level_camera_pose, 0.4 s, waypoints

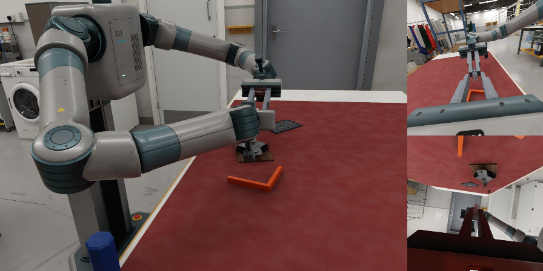R 133 290 844, 27 25 93, -96 0 27, 14. L 143 288 880, -26 26 -93, -96 0 27, 34. Base. Camera 488, -2 38 93, 100 6 0
R533572461527525593404500527014 L536572470474526407404500527034 B500500500

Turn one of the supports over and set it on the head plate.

R533572461527525593404500527000 L536572470474526407404500527000
